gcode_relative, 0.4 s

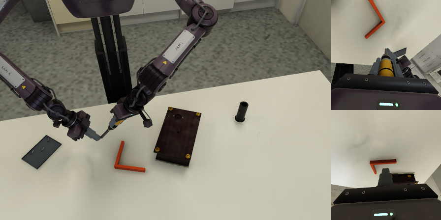R 437 -114 109, 18 57 -80, -95 31 1, 0. L 467 -20 226, -17 -53 -83, 49 -78 39, 30. Base. Camera 1161 30 1100, -63 13 -77, 21 98 -1

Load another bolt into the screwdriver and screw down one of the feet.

T1 G91 G1 X0.1 Y-0.7 Z0.7 A0.0 B0.0 C0.0 S15.0
T2 G91 G1 X0.0 Y0.0 Z0.0 A0.0 B0.0 C0.0 S0.0
